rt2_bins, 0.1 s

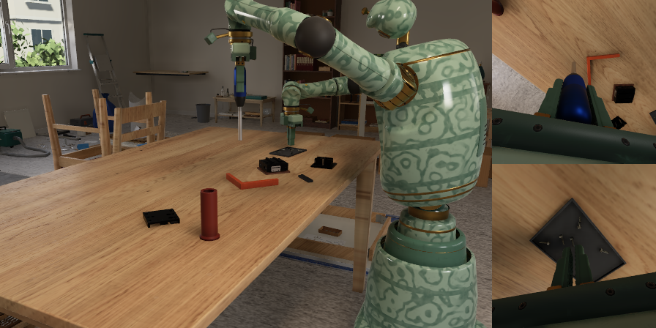R 579 -235 42, -1 0 -100, -78 63 1, 6. L 502 380 320, 0 1 -100, 50 -86 -1, 34. Base. Camera -92 1522 427, 44 -87 -25, -89 -45 0

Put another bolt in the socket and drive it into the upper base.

0 128 128 123 128 128 129 237 128 128 128 128 128 128 255 128 128 128
